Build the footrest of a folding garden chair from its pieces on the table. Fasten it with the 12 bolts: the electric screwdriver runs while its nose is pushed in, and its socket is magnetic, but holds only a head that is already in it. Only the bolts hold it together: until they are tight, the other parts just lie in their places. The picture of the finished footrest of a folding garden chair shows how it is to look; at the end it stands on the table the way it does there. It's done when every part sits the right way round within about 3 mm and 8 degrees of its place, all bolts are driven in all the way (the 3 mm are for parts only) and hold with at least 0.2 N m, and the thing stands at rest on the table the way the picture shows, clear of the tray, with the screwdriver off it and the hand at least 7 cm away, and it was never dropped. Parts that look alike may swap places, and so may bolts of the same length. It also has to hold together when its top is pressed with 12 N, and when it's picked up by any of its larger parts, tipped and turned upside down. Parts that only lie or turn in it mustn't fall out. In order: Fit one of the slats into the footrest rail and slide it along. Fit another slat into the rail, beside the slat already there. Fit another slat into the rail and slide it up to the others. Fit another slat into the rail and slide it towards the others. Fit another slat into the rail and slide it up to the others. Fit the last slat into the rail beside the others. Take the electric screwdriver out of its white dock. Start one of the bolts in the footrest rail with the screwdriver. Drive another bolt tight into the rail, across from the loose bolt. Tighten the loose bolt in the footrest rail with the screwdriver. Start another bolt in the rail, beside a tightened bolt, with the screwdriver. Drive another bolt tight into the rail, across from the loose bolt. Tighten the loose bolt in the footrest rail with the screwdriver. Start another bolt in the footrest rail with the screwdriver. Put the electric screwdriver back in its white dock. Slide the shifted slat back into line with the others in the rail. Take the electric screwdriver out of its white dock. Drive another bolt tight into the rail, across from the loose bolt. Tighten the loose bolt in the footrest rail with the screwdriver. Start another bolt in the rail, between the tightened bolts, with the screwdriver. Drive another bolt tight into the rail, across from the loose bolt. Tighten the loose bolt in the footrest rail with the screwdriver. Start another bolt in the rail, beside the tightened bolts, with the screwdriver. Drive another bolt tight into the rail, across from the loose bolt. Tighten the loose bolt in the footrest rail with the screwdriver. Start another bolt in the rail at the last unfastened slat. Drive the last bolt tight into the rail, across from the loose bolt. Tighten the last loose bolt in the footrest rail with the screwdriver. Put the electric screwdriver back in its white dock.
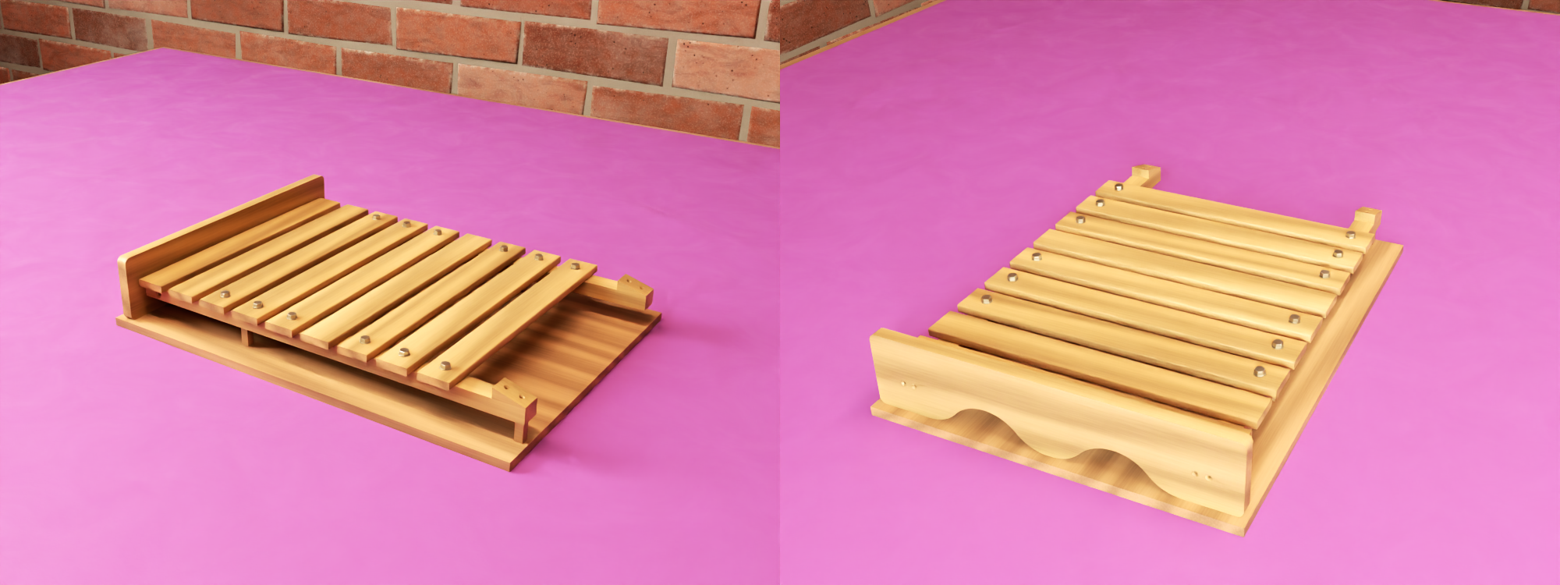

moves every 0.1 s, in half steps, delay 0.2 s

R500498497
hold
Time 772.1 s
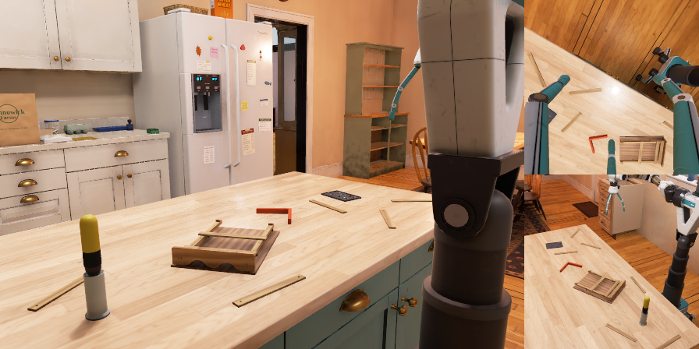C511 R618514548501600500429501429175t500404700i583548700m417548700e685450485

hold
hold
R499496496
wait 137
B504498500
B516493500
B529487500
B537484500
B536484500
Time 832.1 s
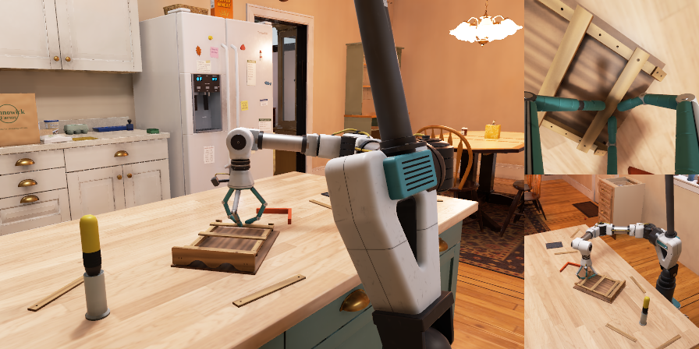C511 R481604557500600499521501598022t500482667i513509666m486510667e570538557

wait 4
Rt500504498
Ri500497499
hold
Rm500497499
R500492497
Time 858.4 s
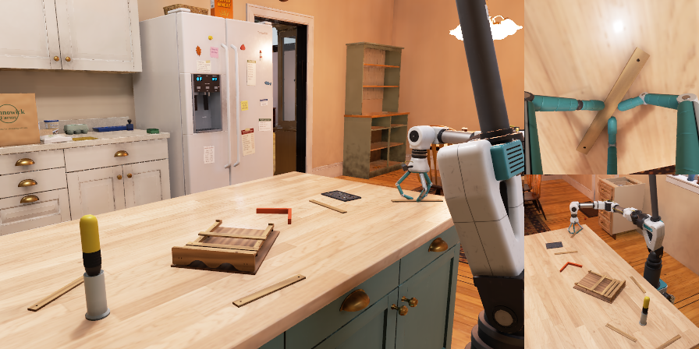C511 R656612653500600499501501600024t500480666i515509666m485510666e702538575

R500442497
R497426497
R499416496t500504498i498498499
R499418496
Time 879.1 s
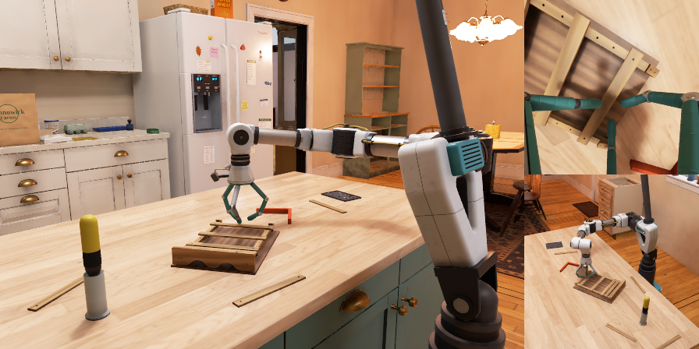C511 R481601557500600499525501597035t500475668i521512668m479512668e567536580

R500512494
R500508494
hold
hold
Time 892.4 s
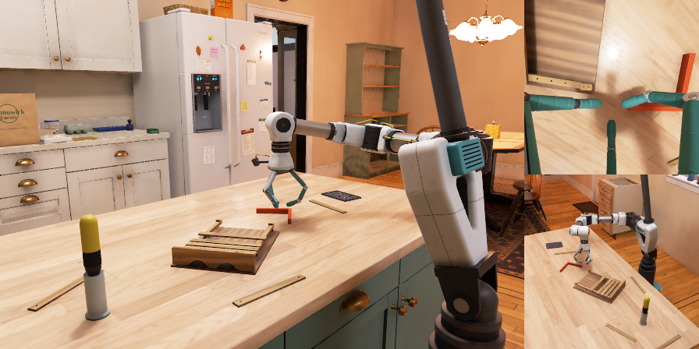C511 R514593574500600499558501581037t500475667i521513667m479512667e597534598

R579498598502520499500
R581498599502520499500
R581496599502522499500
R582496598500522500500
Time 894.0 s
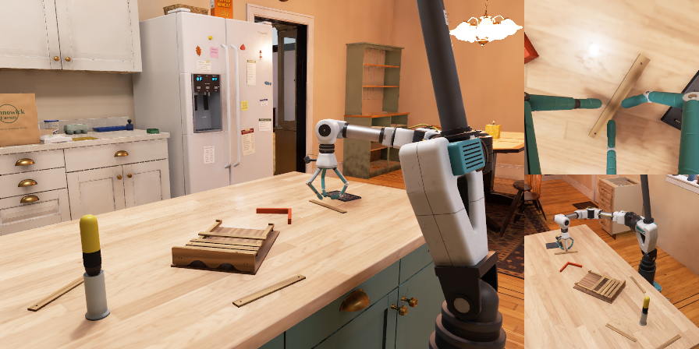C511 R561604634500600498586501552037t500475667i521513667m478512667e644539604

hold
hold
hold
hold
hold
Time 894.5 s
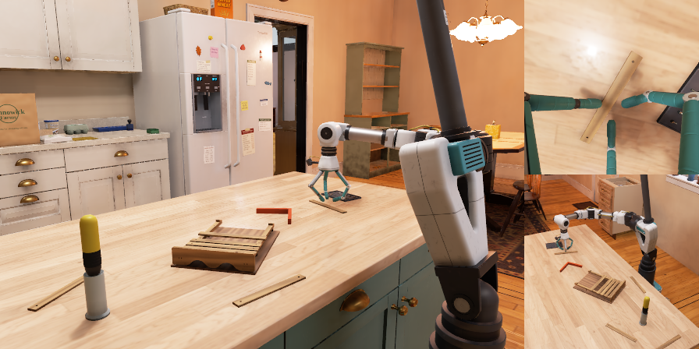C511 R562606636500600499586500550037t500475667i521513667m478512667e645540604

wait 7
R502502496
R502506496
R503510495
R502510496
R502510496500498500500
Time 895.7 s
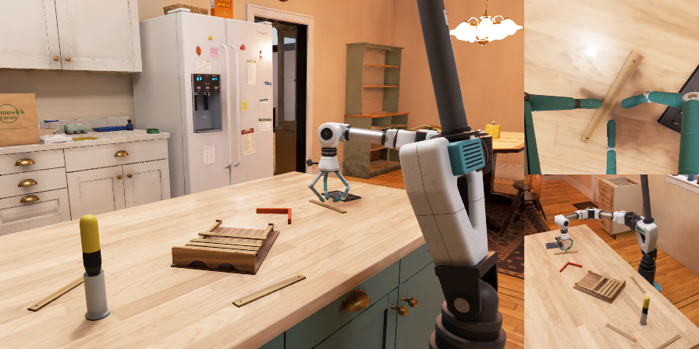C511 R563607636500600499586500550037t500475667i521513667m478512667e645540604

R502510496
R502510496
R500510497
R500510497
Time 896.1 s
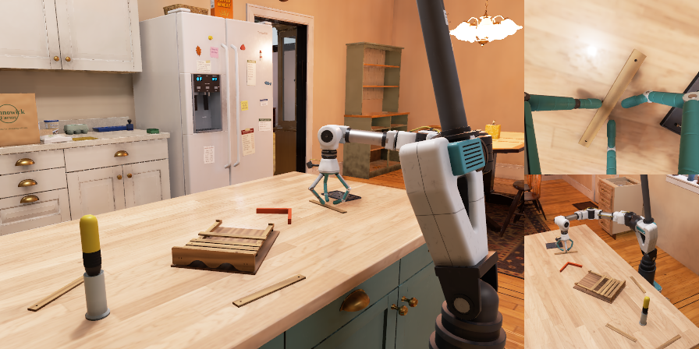C511 R563609636500600499586500551037t500475667i521513667m478512667e646541604

R500510497
R500510497
R500508497
R500508497
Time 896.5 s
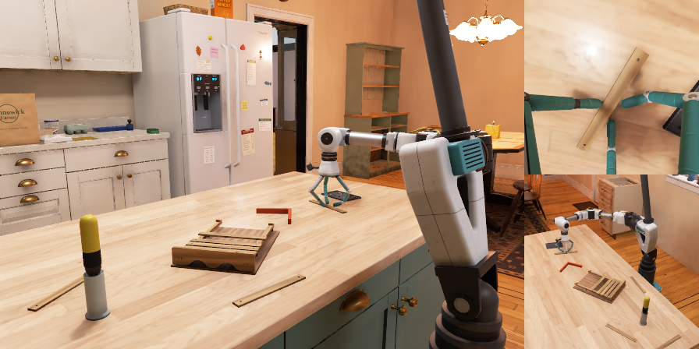C511 R563612636500600499586500551037t500475667i521513667m478512667e646542604

R500496497
hold
hold
hold
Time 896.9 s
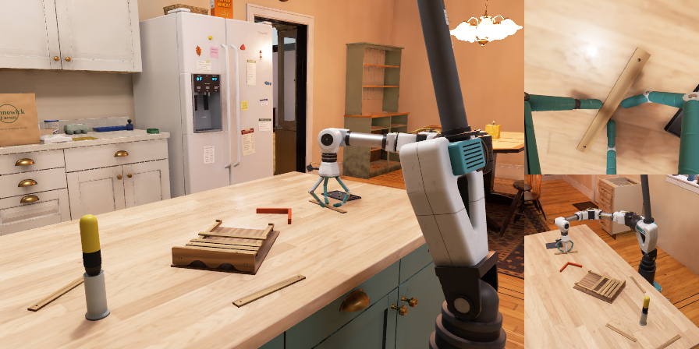C511 R563612635500600499586501551036t500476667i521513667m478512667e646542604

Rt500500501
Rt500500501
hold
Rt500503500i497498500m503499500
Rt500505500i496497500m504498500
Rt500505500i496497500m504498500
Rt500501500i496498500m504498500
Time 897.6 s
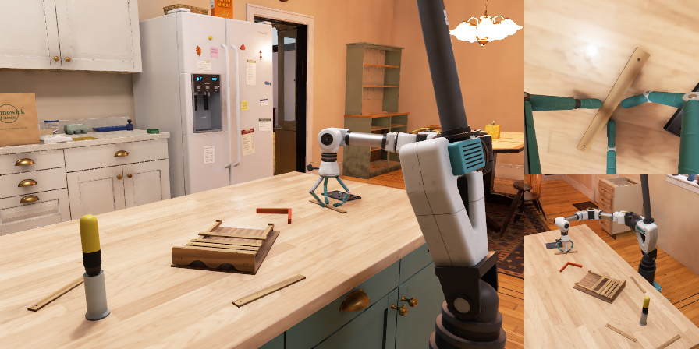C511 R563612635500600499586500551033t500477668i520512667m480511667e646542604

R500500497i496497500m500499500
R500502497t500503498i498498499m502498499
Rt500506497i497497497m504497497
R500504497i497497497
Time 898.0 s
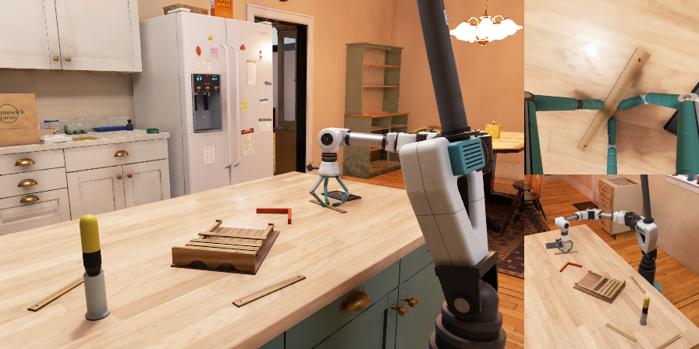C511 R563612636500600499586500551027t500479668i516510668m483510668e646542604

hold
R500502497t500504499m502497499
hold
R500504497i498496499
hold
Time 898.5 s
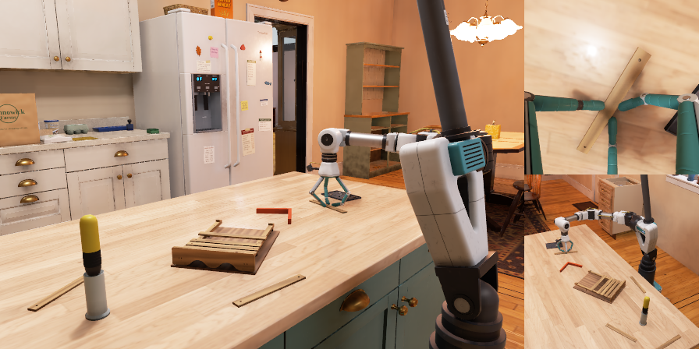C511 R563612635500600499586501551025t500481666i515511666m485511666e646542604

R500504497500500500500
hold
hold
Rm501496499
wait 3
Re495532497
hold
Ri498497499m502497499
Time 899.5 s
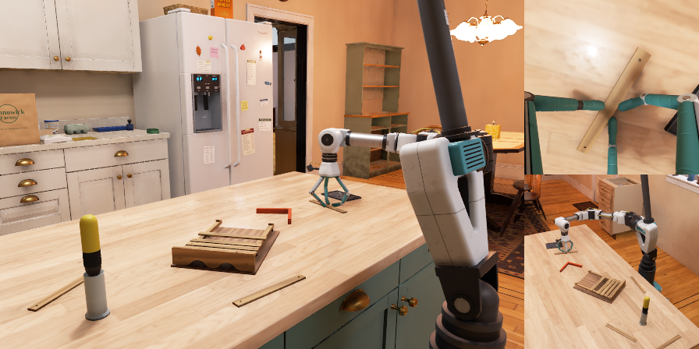C511 R563612635499600499586501551025t500480666i515511666m485511666e646543604

R500496497
R500488497
R496474493
R488460486500498500500
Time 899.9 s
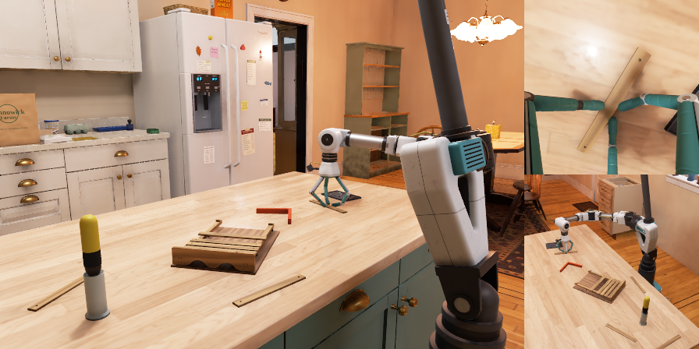C511 R563612635500600499586501551024t500480667i514510666m485510666e646546603

R476440473500494500500t500504499i498497499m502497499
R462422462500492500500
R450412451500490500500
R442414445500488500500
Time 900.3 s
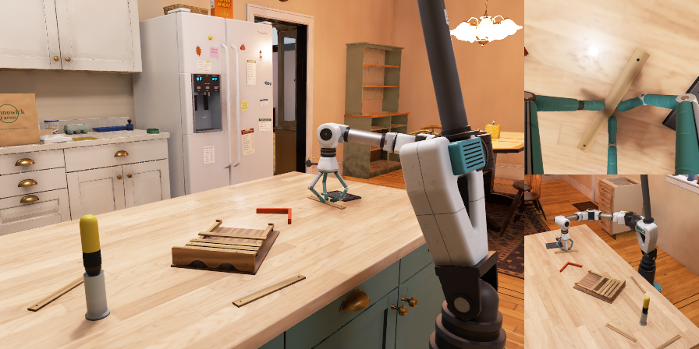C511 R560605633499600499585501553021t500481667i513509666m487509666e645544604

R434428438502484499500m501498500
R429444430500478500500
R422466419499474498500
R416482412500472500500e428482499
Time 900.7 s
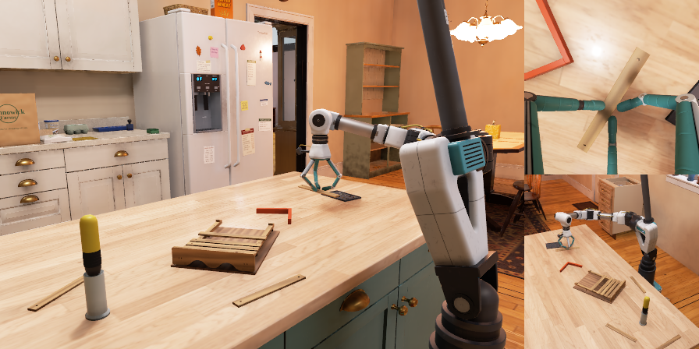C511 R550592624500600499581501559021t500481667i513509666m487509666e636540605

R412496407500472500500
R409500407500472500500e420484493
R408500405500472500500
R406496407500472500500
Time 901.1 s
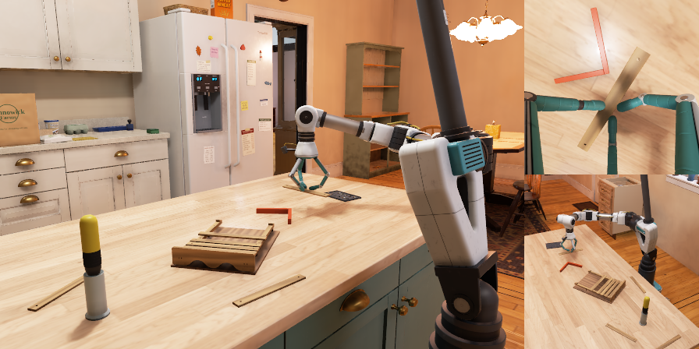C511 R534590608500600499569501573021t500481667i513509666m487509666e621537604

R406496407498472501500
R406498407498472501500
R406498407500470503500
R405498408501470502500
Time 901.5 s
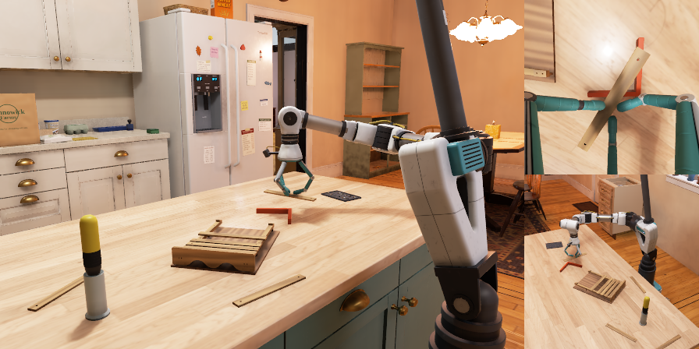C511 R520590595500600499558501582021t500481667i513509666m487509666e608535602

R406498409501472502500
R407500408501472502500
R410506411501474502500
R414512413500474500500
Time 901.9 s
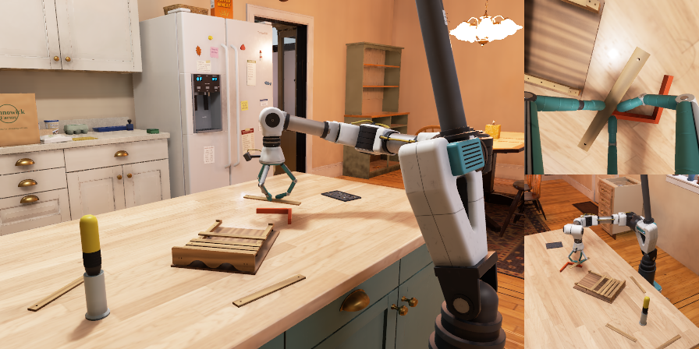C511 R504590580500600499543501590021t500481667i513509666m487509666e592535596

R419518419498478501500
R426524427498482501500
R441526440500488503500
R454524456501492502500
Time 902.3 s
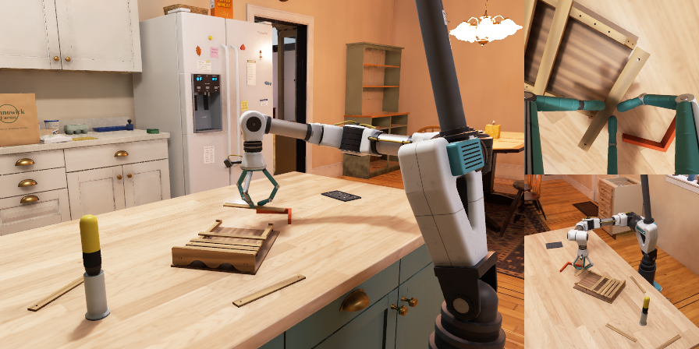C511 R488593564501600499528501596021t500481667i513509666m487509666e573535585

R472516471501494502500
hold
hold
hold
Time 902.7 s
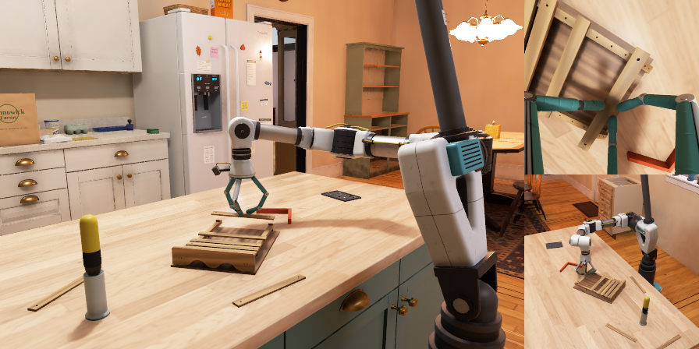C511 R482596558500600499524501597021t500481667i513509666m487509666e568536580

hold
hold
hold
hold
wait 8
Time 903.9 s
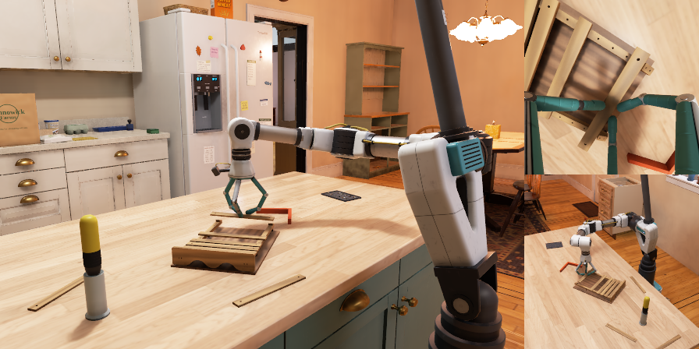C511 R482596558500600499524501597021t500481667i513509666m487509666e568536580

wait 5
R500508497
R499524498
R500532500
R502530499
R502522499
R500516497
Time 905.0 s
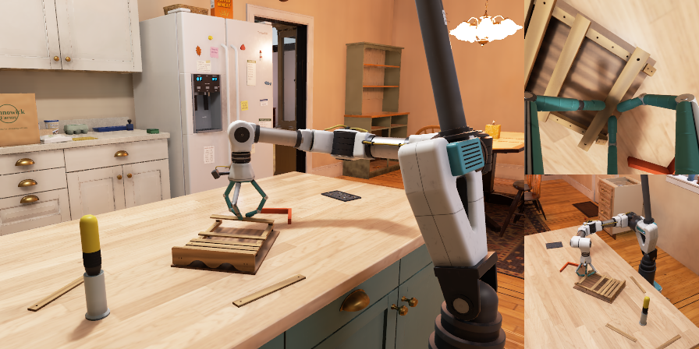C511 R482599558500600499524501597021t500481667i513509666m487509666e568538580

R500512497
hold
hold
hold
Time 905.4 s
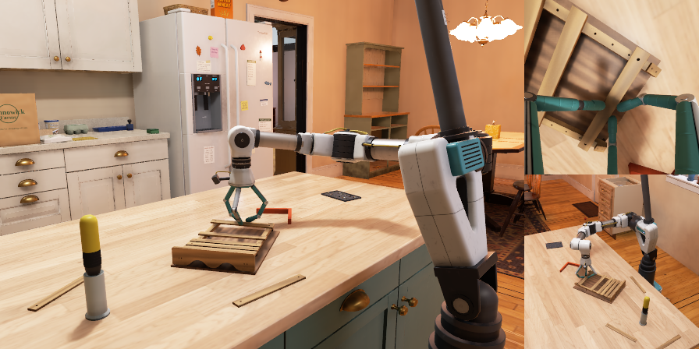C511 R482603559500600499524501597021t500481667i513509666m487509666e568540580

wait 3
R500498497502500499500t500502499i500499500m500499500
Rt500499500i501500500m499500500
Ri501501500m499501500
Rt500498500i502501500m498501500
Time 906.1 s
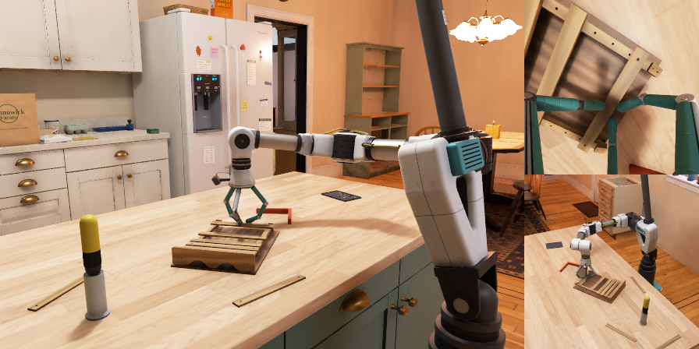C511 R482604558500600499524501597021t500481667i513509666m487509666e568540580

Rt500497500i502502500m498501500
Rt500497500i503501500m497501500
Ri503501500m497501500
Ri503500501m497501501
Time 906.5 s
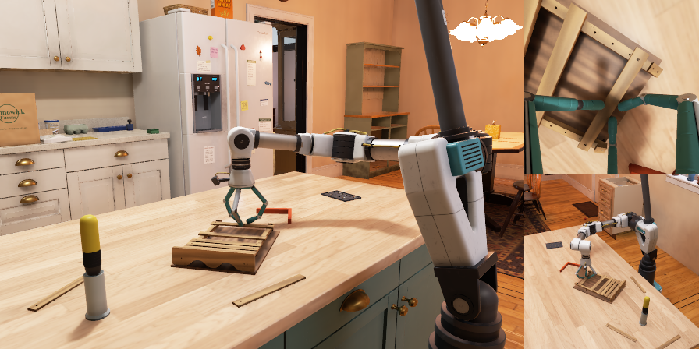C511 R482604559501600499524500597026t500478667i515511666m485511666e568540580

hold
Ri502500501
hold
Rm499500500
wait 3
R500494497
R500486497
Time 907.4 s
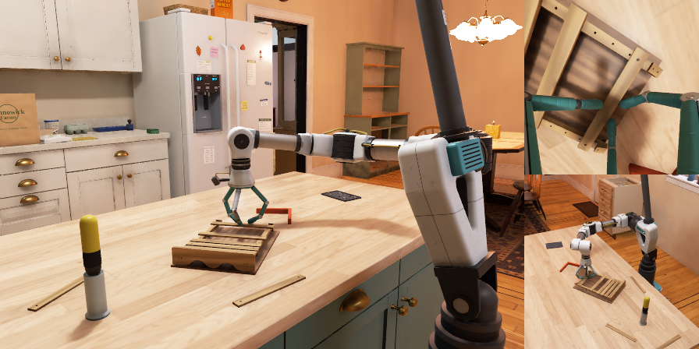C511 R482604558500600499524500597032t500477667i519511667m481512667e568540580

R500480497494500502500
R500480500483500504500
R501486502467502508500
R501496504452502512500
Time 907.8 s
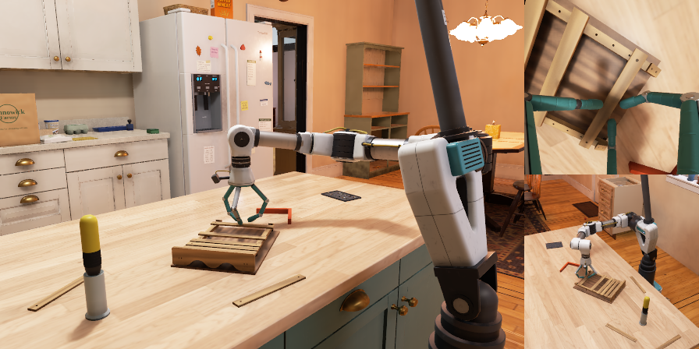C511 R482602558500600498524502597032t500477667i519511667m481512667e568539580

R501504504442500516500
R501508504438500517500
R500510503437500515500
R501510502439500515500
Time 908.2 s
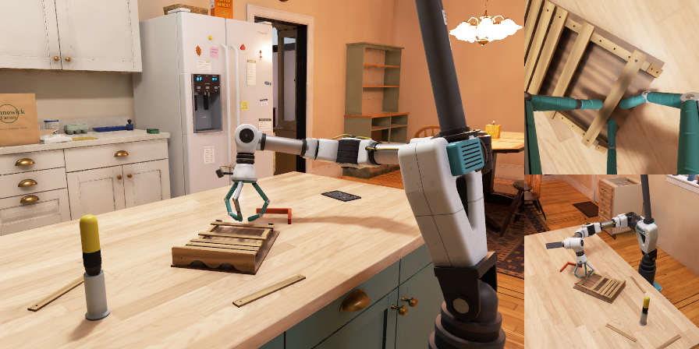C511 R481601557493595471523530593032t500477667i519511667m481512667e573545584

R501512502451500513500
R500512500465500509500
R499514496481500506500
R498516491491500502500
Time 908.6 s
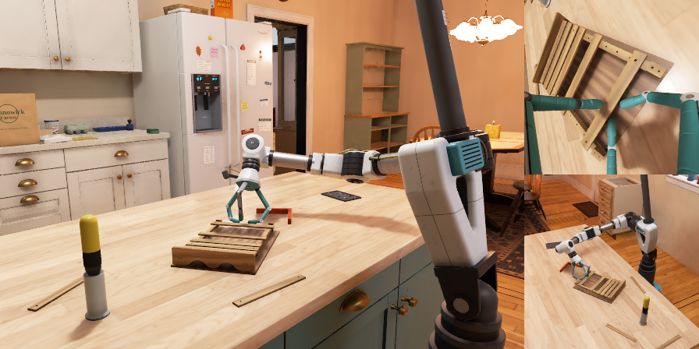C511 R481602556486580442520560578032t500477667i519511667m481512667e578557586

R498514486
R498508483
R496500480t500501500i498499500m501499500
R496496480t500504498i495497498m504497498
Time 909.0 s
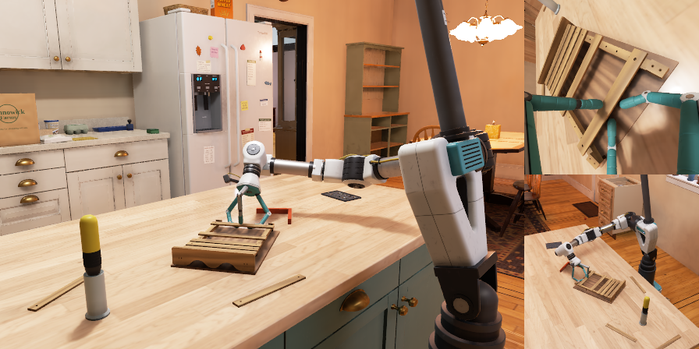C511 R480605554485576437519565574032t500477667i519511667m481512667e579561585

R497492484t500506497i493496497m506496497
R499486490t500506497i493496497m507496497
R500482497t500504499
R502482499t500504500i496498499m504497499
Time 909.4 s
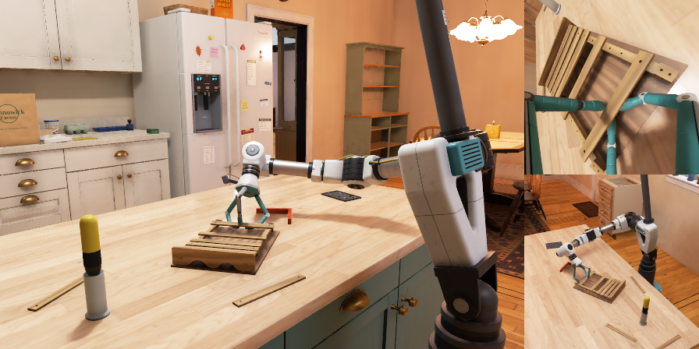C511 R480604552485576437519565574018t500483664i512507665m487508664e579561584

R501486502i498499500m503498500
R503494503t500504500i497498500m504498500
Rt500504500i496498500m504498500
R501500502t500504499i496498499
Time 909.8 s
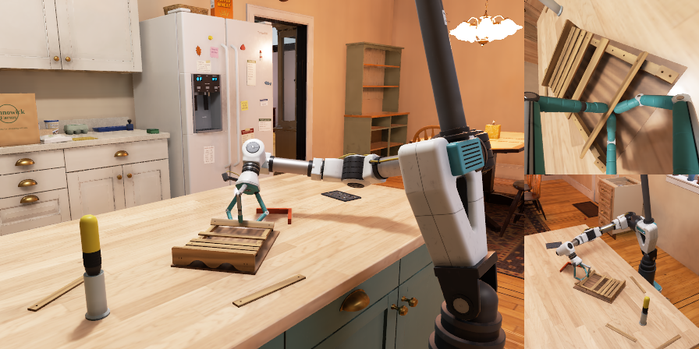C511 R480602552485576437519565574009t500488664i509505664m491505664e578560585

Rt500504499i496497499m503498499
Rt500505499m503497499
Ri497497499m503497499
Ri497497499m504497499
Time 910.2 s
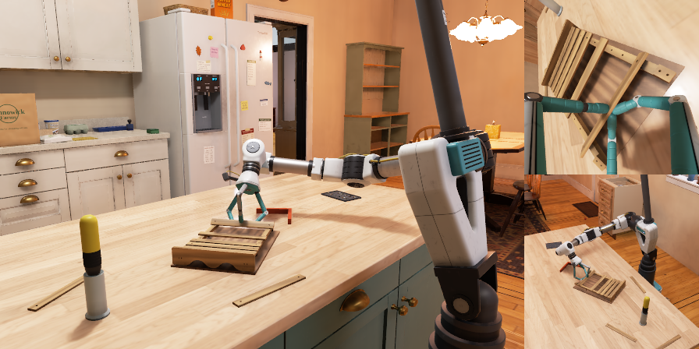C511 R480602553485576437519565574004t500490665i505504664m494504664e579560585

R500498497
R500494497502500499500t500505498
R502488499504500499500
R503484500513500497500
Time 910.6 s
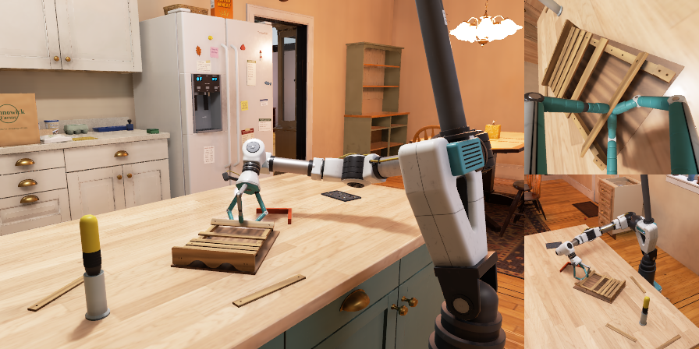C511 R480602553485576437519565574003t500490665i506504665m494504665e579560585

R503482500529500494500
R503484497543500489500
R503486497556500486500
R502488499562500483500
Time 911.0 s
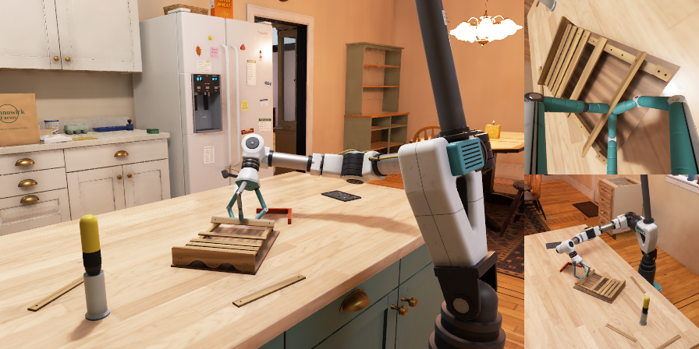C511 R481600554487584448521554582003t500490666i506504665m494505665e577555585

R500490500565500483500
R500492500566500485500
R502494499568500484500
R502496499568500484500
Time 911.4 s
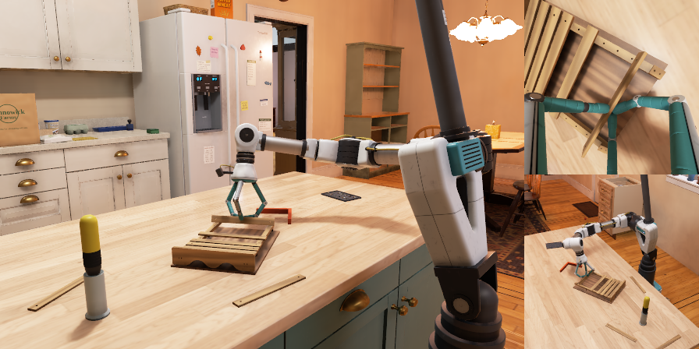C511 R481600557496598481524519595003t500490666i506504665m494505665e571543583

R500496500568500484500
R498498501565500483500
R500498500562500486500
R500500500552500487500e452466441
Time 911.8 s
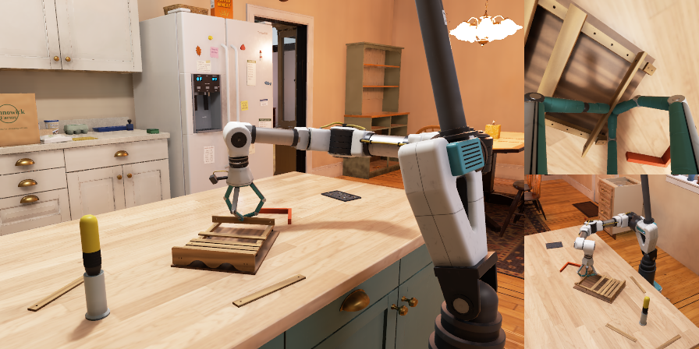C511 R482600560506598520524479595003t500490666i506504665m494505665e562532575

R502502499537500491500
R501506502522500494500e478482469
R503508500511500498500
R502508499t500502499i498498499m502498499
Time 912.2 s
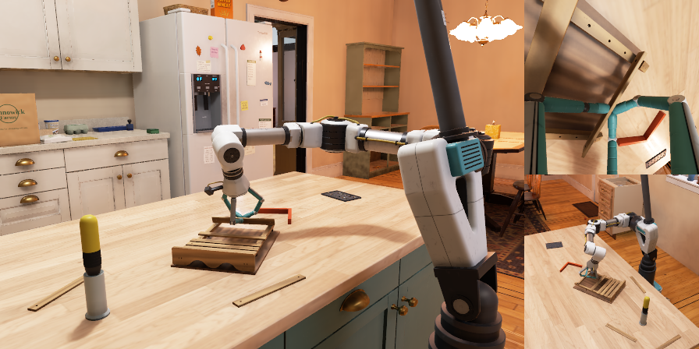C511 R482600562511589543522455587003t500490666i506504665m494505665e555527567

R500506494t500501500i499500500m501500500
R499504493t500499500i501500500m499500500
R498502491t500498500i502501500m498501500
R498500489t500499500i501500500m499500500
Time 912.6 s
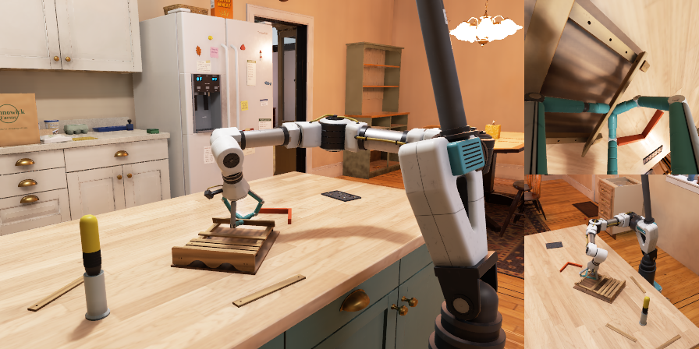C511 R483601562512588545522453586004t500490666i506505666m494505666e555527566

R497496487i501500500m499500500
R498494486t500495500i505502500m495502500
R498490489t500489501i511505501m490505501
R499490493496500501500t500494501i506503501m494503501
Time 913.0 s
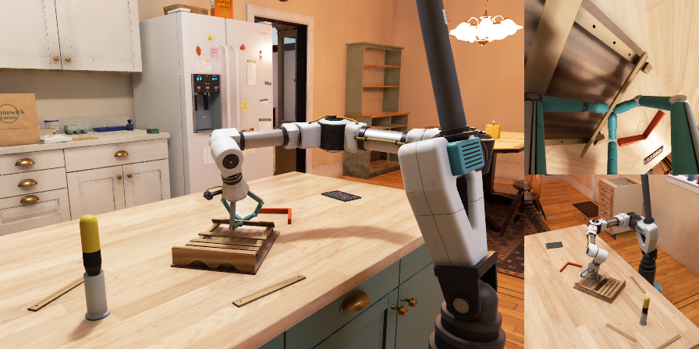C511 R482601560511589545522454586009t500487666i508506666m492506666e554527564

R500490497489500502500t500495501i506503501m494503501
R503492500476500505500t500497500i504502501m495502501
R503492503461500510500t500498500
R502494506448500513500t500498500i503502500m497501500
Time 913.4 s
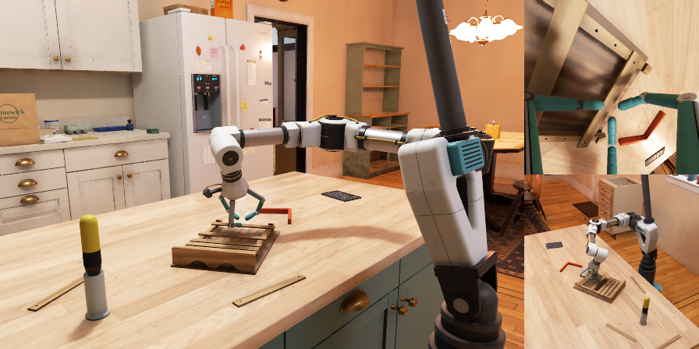C511 R482600559511591540522459588029t500478667i517510667m483511667e556527566

R502494509444500514500i502501500m498501500
R502494509448500513500i502501500
R501496504461500510500
R501496502474500507500
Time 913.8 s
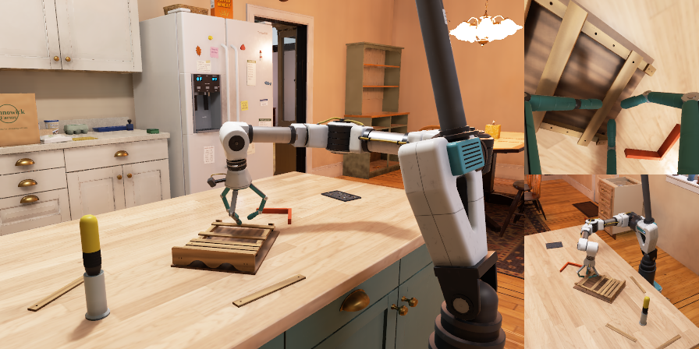C511 R482600559504599514524485596035t500476667i520512667m480512667e562530575

hold
hold
hold
hold
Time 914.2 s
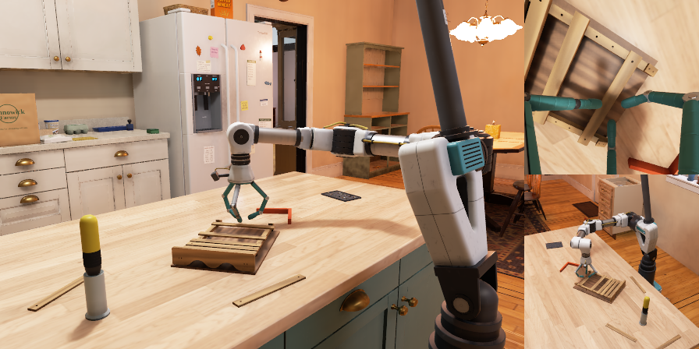C511 R482600558500600500524500597036t500476667i521512667m479512667e567535580

hold
hold
hold
hold
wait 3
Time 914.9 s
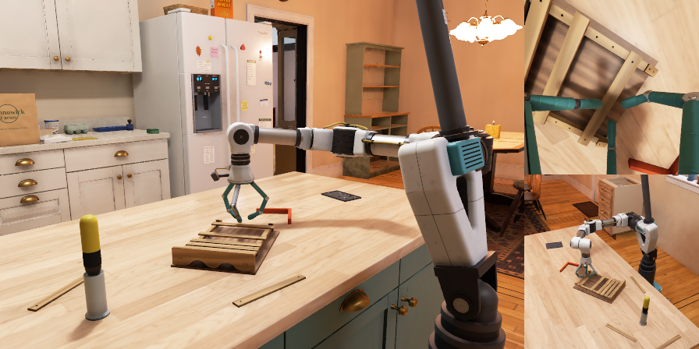C511 R482600558500600499524501597036t500476667i521512667m479512667e568535580

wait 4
R502502496
R505508493
R508514491
R506514492
R505514493
R502512496
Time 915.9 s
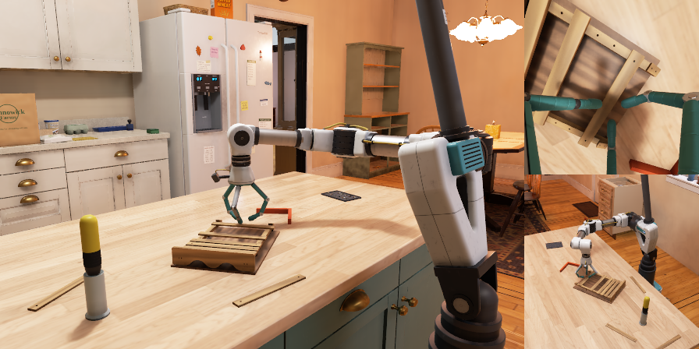C511 R482601558500600499525501597036t500476667i521512667m479512667e568536580

R502510496
hold
hold
R500498497
